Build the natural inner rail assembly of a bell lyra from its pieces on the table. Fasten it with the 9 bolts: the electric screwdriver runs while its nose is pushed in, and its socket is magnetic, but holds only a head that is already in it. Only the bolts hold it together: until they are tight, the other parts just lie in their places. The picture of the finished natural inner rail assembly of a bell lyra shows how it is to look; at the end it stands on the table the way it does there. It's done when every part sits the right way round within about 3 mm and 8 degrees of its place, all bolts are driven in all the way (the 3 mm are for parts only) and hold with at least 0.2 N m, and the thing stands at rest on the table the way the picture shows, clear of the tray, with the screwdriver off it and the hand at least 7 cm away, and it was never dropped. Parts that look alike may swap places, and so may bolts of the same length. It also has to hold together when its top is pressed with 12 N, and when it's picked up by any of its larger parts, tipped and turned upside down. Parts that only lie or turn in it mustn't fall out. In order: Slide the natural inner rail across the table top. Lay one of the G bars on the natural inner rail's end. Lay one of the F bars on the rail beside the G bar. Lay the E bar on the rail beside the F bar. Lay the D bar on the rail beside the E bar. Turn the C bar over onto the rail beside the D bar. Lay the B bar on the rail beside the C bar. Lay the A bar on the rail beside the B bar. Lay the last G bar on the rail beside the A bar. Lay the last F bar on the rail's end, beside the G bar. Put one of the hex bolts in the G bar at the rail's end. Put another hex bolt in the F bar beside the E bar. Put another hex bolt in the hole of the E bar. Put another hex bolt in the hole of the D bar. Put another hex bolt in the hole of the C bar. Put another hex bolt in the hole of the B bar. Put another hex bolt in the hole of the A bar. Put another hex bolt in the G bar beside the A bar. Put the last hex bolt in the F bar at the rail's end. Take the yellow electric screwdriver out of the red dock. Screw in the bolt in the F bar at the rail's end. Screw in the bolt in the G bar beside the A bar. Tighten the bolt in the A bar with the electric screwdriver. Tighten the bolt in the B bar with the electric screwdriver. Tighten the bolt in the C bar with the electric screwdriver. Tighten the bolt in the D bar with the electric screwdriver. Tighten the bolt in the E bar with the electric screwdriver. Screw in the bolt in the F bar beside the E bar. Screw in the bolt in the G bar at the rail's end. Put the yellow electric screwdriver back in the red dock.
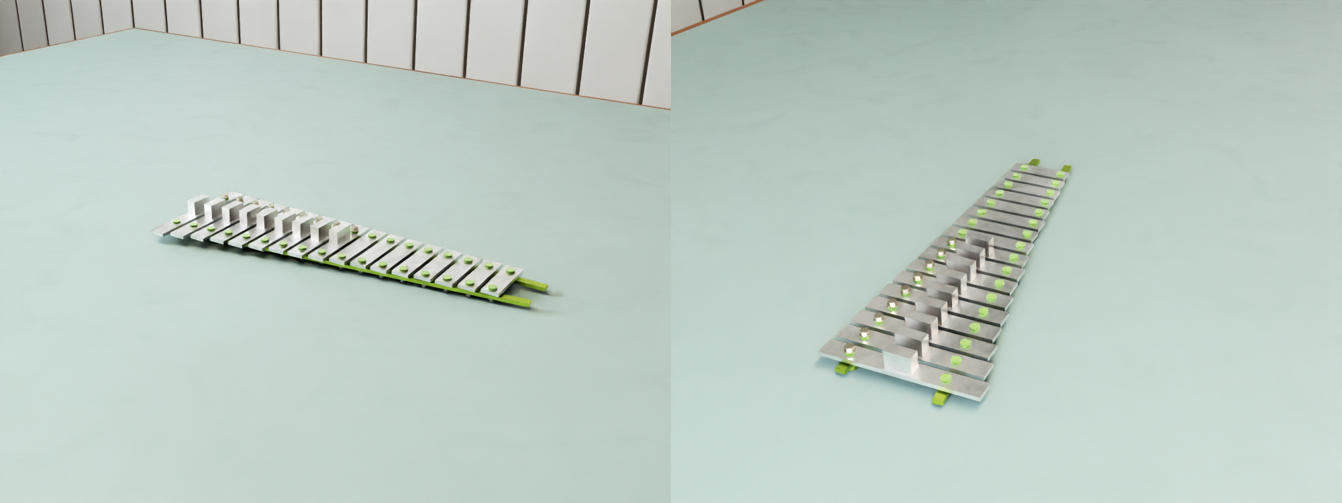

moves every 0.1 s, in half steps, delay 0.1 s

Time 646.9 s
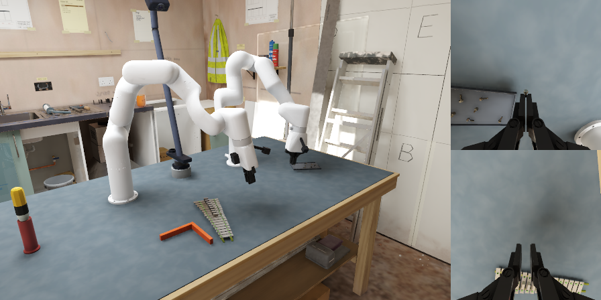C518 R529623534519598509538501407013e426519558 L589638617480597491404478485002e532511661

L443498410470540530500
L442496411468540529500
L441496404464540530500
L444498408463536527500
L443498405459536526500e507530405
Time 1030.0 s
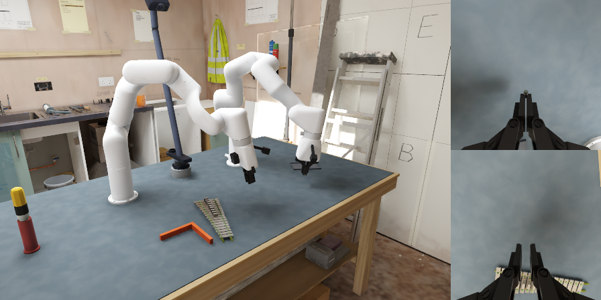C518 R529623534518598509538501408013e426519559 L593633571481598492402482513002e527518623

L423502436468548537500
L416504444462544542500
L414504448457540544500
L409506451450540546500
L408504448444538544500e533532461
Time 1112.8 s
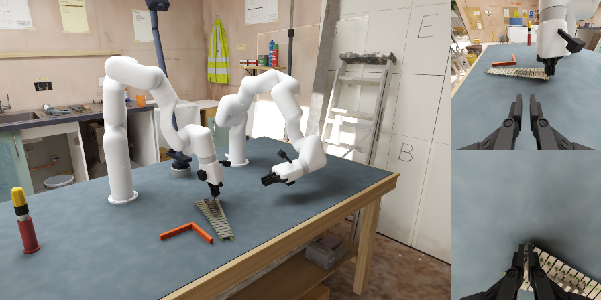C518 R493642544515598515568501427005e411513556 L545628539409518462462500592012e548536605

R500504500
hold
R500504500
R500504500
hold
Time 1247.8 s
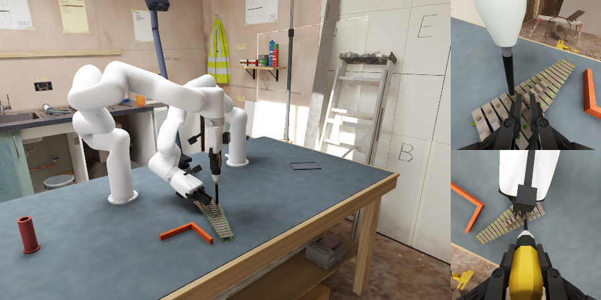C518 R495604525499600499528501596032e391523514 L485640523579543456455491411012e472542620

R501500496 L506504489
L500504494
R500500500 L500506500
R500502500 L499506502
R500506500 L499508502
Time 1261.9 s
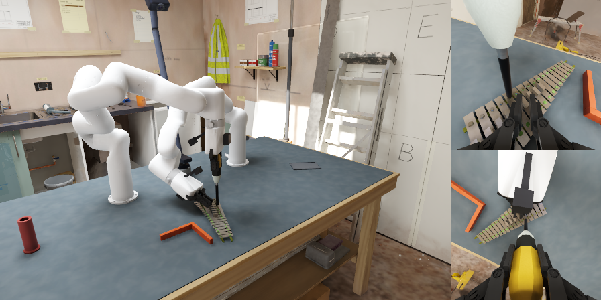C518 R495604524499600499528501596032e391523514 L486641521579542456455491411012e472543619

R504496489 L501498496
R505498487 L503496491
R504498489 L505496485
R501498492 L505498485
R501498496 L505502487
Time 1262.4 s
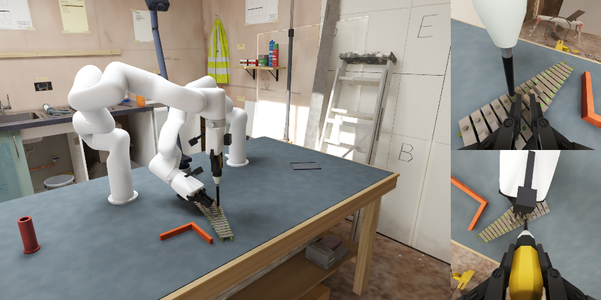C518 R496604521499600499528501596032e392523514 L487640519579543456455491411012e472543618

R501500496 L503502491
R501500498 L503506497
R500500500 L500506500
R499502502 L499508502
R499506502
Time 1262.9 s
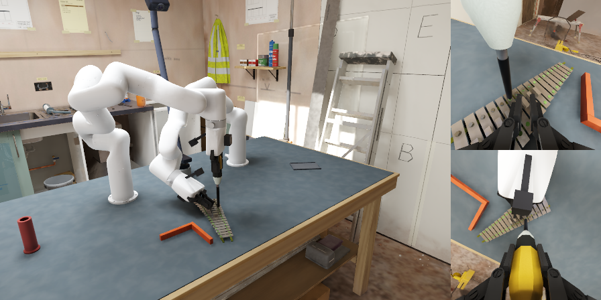C518 R496605521500600499528501596032e392523514 L488641517579543456455491411012e472544617

R498508499 L499510504
R498506499
R496508501
R496510501
R496510501
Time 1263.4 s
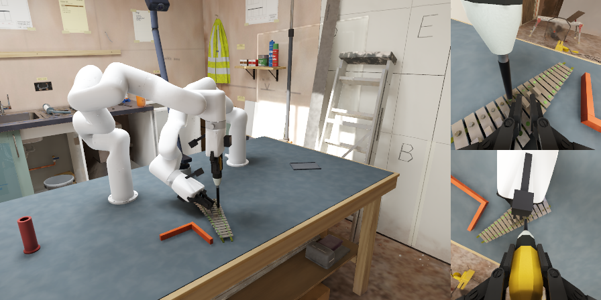C518 R496606521500600499528501596032e391523514 L488641518579542456455491411012e472544617

R496512501
hold
R496508499
R496508499
hold
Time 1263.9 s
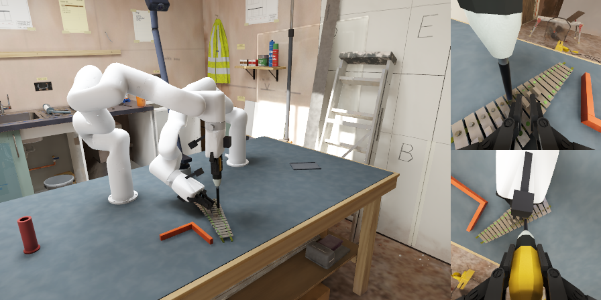C518 R496606521500600499528501596032e391523513 L488641518579542456455491411012e472544617

hold
hold
R496508501
hold
hold
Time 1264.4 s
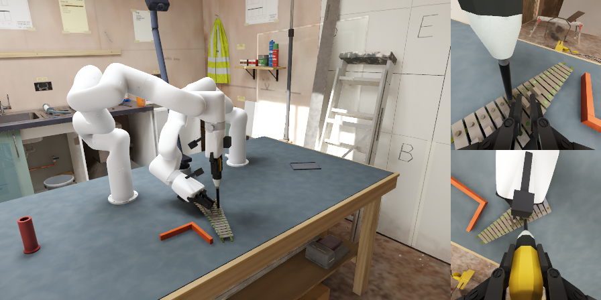C518 R496607521500600499528501596032e391523513 L488641518579542456455491411012e472544617

hold
hold
hold
hold
hold
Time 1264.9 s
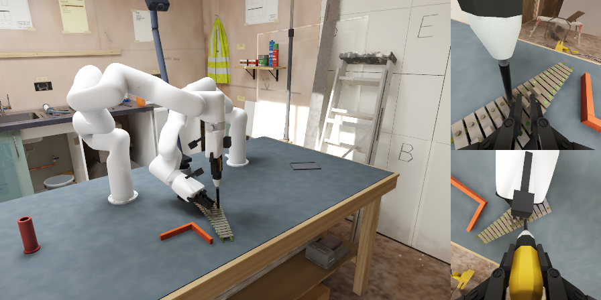C518 R496607521500600499528501596032e391523513 L488641518579542456455491411012e472544617

hold
hold
hold
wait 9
R496508501 L501512504
R496510501 L501514504
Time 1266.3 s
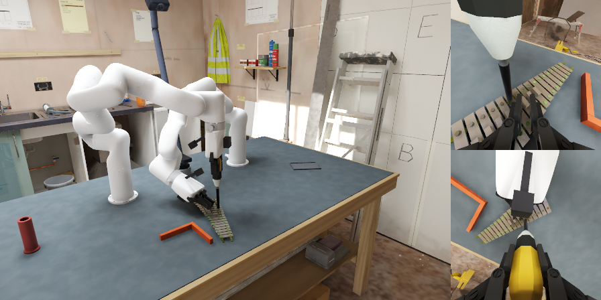C518 R496607521500600499528501596032e391523513 L488641518579542456455491411012e472544617

hold
R496512499
hold
hold
R496510501
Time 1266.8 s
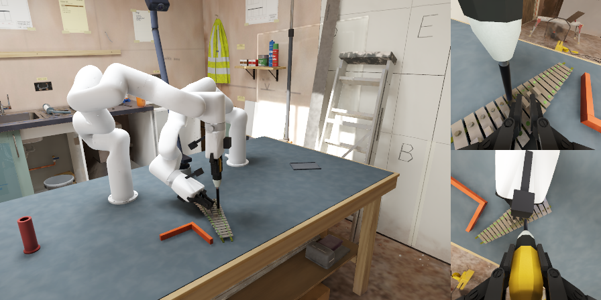C518 R496607521500600499528501596032e391523513 L488641518579542456455491411012e472544617

R496512501
hold
hold
hold
hold
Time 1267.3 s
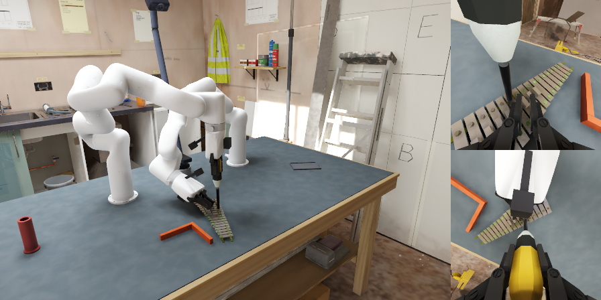C518 R496607521500600499528501596032e392523513 L488641518579542456455491411012e472544617

hold
hold
hold
hold
hold
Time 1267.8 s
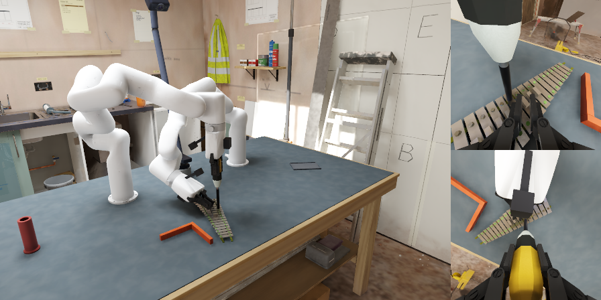C518 R496608521500600499528501596032e392523513 L488641518579542456455491411012e472544617

hold
hold
hold
hold
hold
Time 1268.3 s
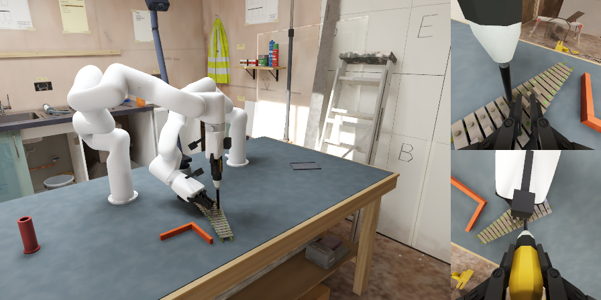C518 R496608521500600499528501596032e392523513 L488641518579542456455491411012e472544617

hold
hold
hold
hold
hold
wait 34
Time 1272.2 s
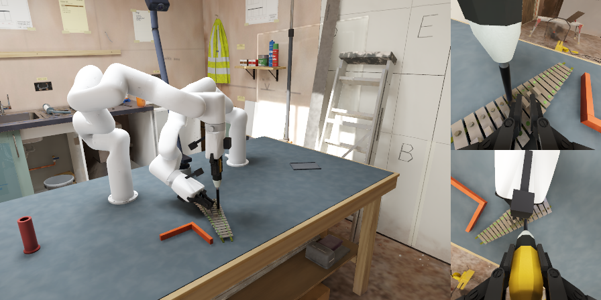C518 R496608521500600499528501596032e392523513 L488641518579542456455491411012e472544617

hold
hold
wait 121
R496506499
R498502499
R498500499e502504494
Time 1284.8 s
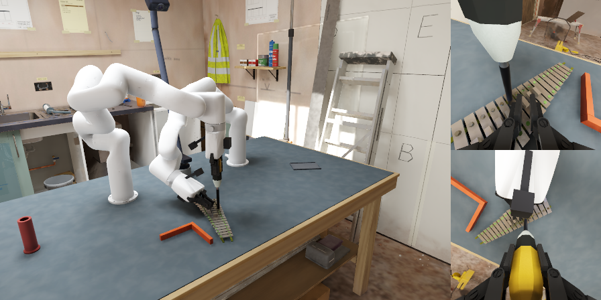C518 R496607521500600499528501596032e392523513 L488641518579542456455491411012e472544617

R500498500
R501494498
R501488498
R501482498
R501482496 L501510504
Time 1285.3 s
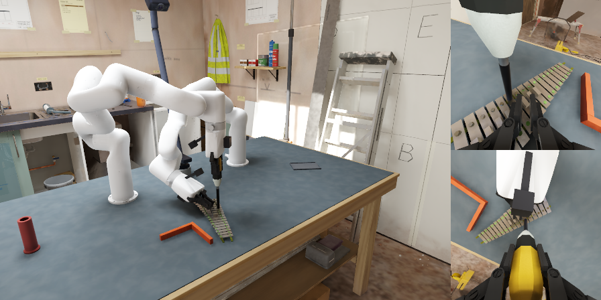C518 R496605521500600499528501596032e392523513 L488641518579542456455491411012e472544617

R501490492 L499506502
R502494488 L500502500
R504498489 L501498496
R503498491 L503496491
R502498488 L506496483
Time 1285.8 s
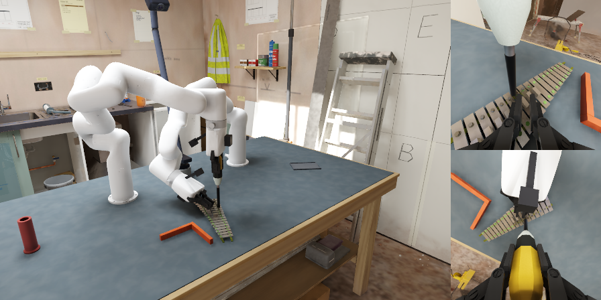C518 R496604518500600499528501596032e392523513 L488641517579543456455491411012e473544617

R501498490 L506498483
L505500487
R502500501 L503502491
L501506496
R500502500 L500508500
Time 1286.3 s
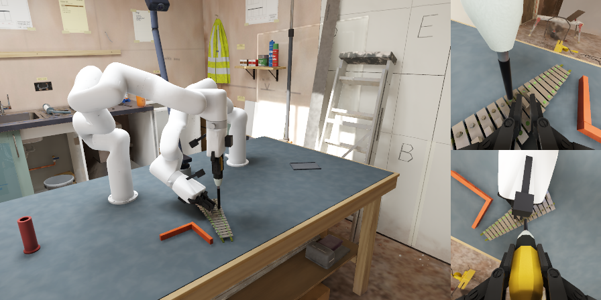C518 R497604517499600499528501596032e392524513 L489641513579543456455491411012e473546615

R500504500 L499508502
R500506500
R499504502 L501510504
R497506501
R498508499
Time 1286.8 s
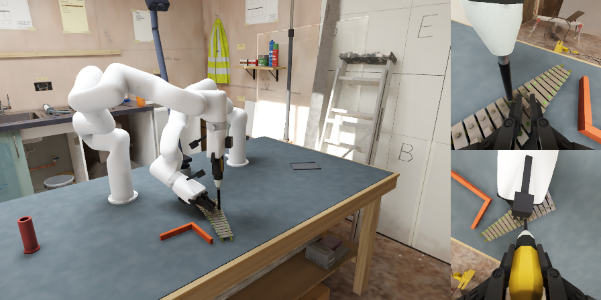C518 R497605517500600499528501596032e392524513 L489641513579542456455491411012e473546615

R496510499
R496510501
R496512501
hold
R496510499
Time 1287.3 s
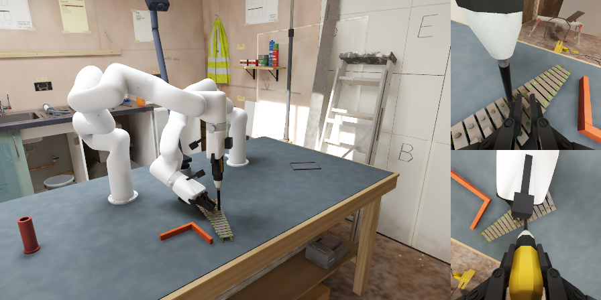C518 R497606517500600499528501596032e392524513 L489641513579542456455491411012e473546615

hold
hold
R496508501
hold
hold
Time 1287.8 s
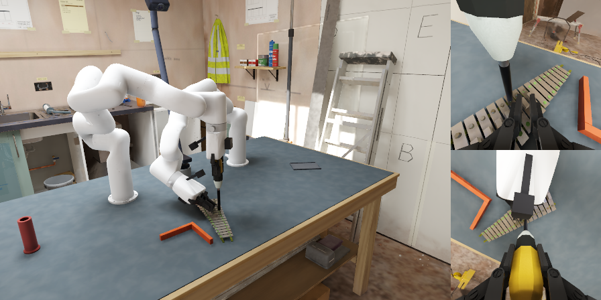C518 R497607517500600499528501596032e392524513 L489641513579542456455491411012e473546615

R496508499
hold
hold
hold
hold
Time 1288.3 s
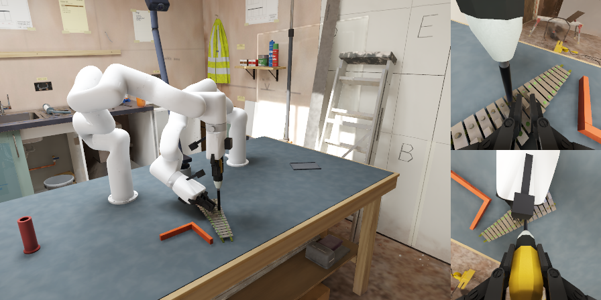C518 R497607517500600499528501596032e392524513 L489641513579542456455491411012e473546615

hold
hold
hold
hold
hold
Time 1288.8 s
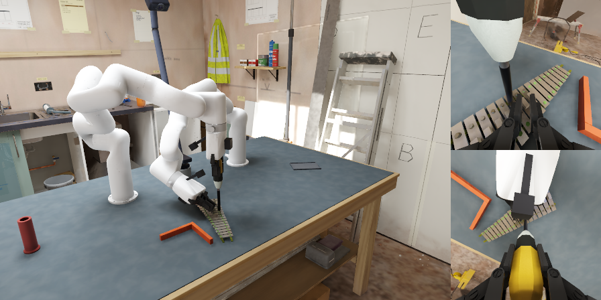C518 R497607517500600499528501596032e392524513 L489641513579542456455491411012e473546615

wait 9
L501512504
R496508499 L501514504
R496510499 L500516506
hold
R496510501
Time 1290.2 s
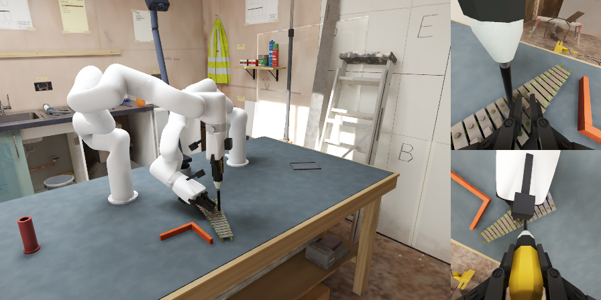C518 R497607517500600499528501596032e392524513 L489641513579542456455491411012e473546615

R496512501
hold
hold
hold
hold
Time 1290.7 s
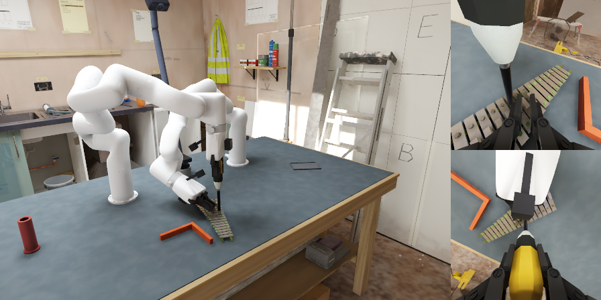C518 R497607517500600499528501596032e392524513 L489641513579542456455491411012e472546615

hold
R496510499
hold
hold
hold
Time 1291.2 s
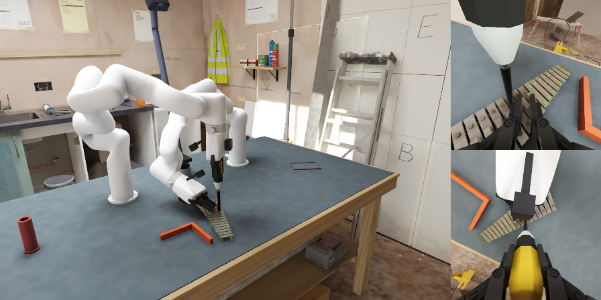C518 R497608517500600499528501596032e392524512 L489641513579542456455491411012e472546615

hold
hold
hold
hold
hold
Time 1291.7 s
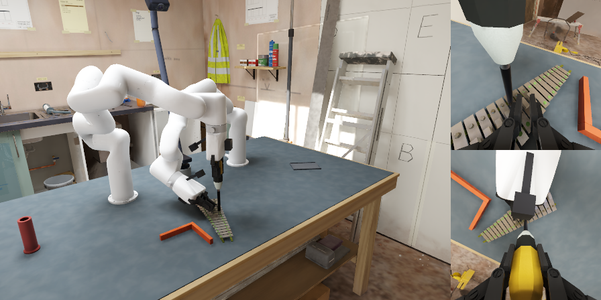C518 R497608517500600499528501596032e392524512 L489641513579542456455491411012e472546615

hold
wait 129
R497506501
R497504501
R498500499
R500496500
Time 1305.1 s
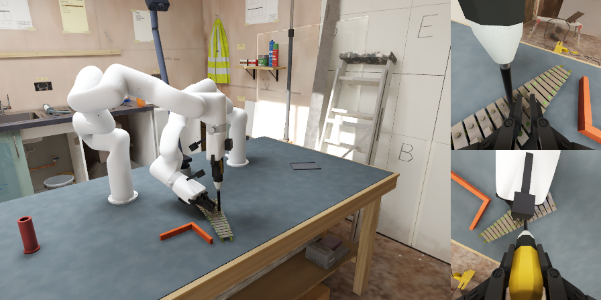C518 R497607517500600499528501596032e392524513 L489641513579542456455491411012e472546615

R501494498e502504494
R503490499
R501484498 L501514504
R501480496 L501512504
R502488494 L499508502
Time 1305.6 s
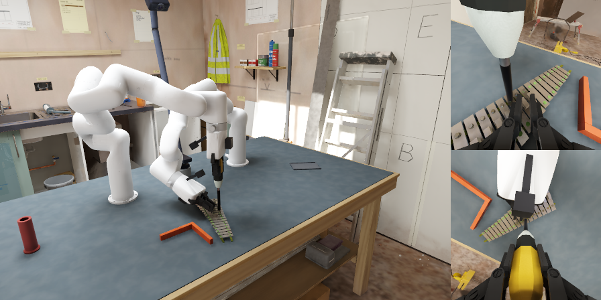C518 R497605517500600499528501596032e392524512 L489641513579542456455491411012e472546615

R503494491 L500504500
R504496489 L501500498
R502496488 L501496492
R502498488 L503496486
R501500490 L504498482
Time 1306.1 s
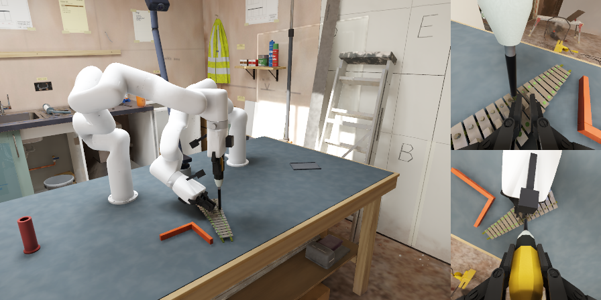C518 R497604514499600499528501596032e393524512 L489640512579543456455491411012e473546614

L505502487
R501498498 L501502490
L499504496
R502500501 L500508500
R500504500 L500508500
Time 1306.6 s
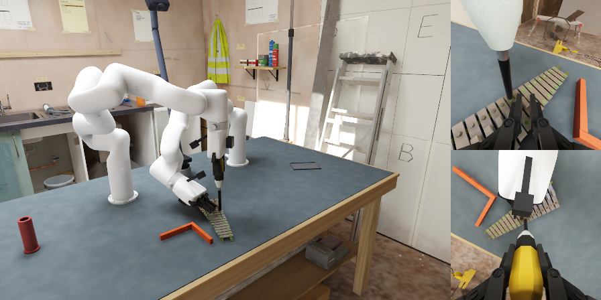C518 R498604513500600499528501596032e393524512 L490641509579543456455491411012e473548613

R500504500 L499510502
R498504499 L501512504
R499502502
R500502500
R500502500
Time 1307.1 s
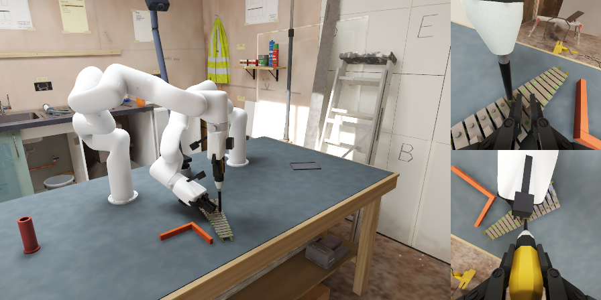C518 R498605513500600499528501596032e393524512 L490641509579542456455491411012e473548613

hold
hold
hold
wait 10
R498504499
R497508501
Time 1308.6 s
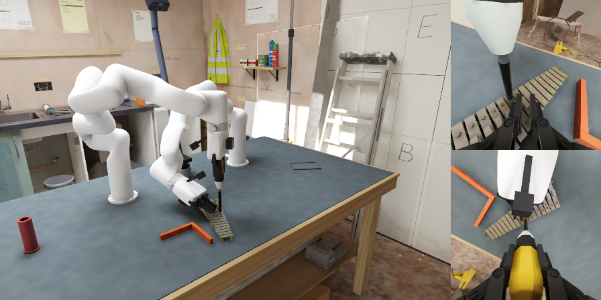C518 R498605513500600499528501596032e393524512 L490641509579542456455491411012e473548613

R496510501
hold
hold
hold
hold
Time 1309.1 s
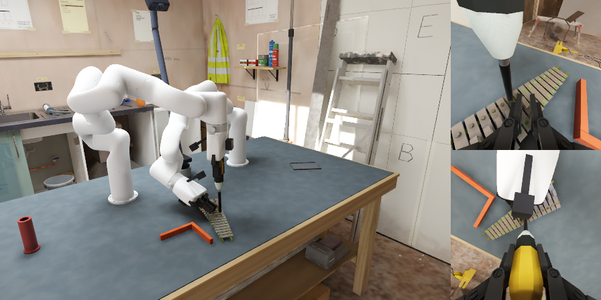C518 R497606513500600499528501596032e392524512 L490641509579542456455491411012e473548613

R498506499
hold
R498504499
R500500500
R500498500
R502498501
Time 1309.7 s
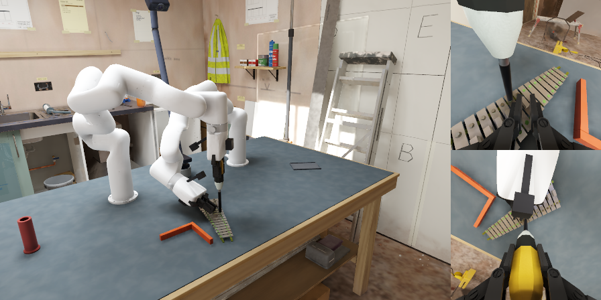C518 R498606513500600499528501596032e393524512 L490641509579542456455491411012e473548613

R501498498
hold
R500498500
hold
hold
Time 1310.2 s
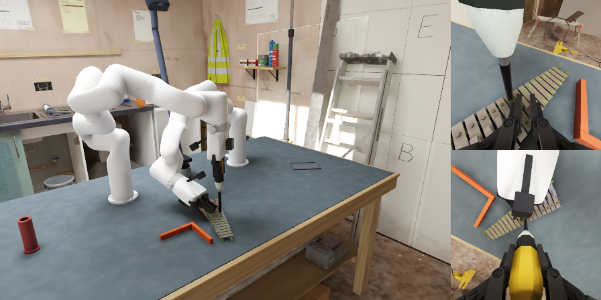C518 R498606513500600499528501596032e393524512 L490641509579542456455491411012e473548613

hold
hold
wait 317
R500500500
R498502499
R498504499
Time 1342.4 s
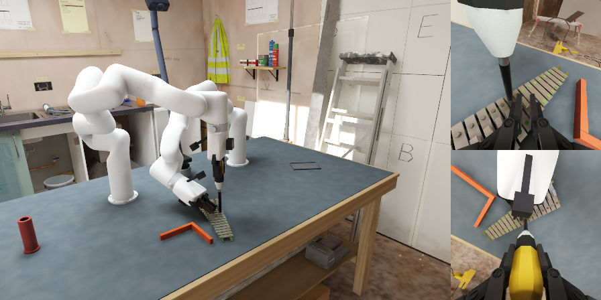C518 R498606513500600499528501596032e393524512 L490641509579542456455491411012e473548613

R498508499
hold
R497510501
hold
hold
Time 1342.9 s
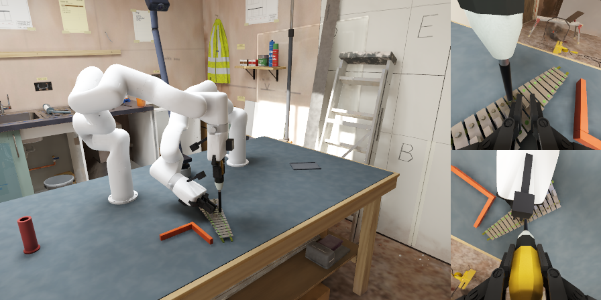C518 R498606513500600499528501596032e393524512 L490641509579542456455491411012e473548613

R496508499
hold
hold
R497508501
hold
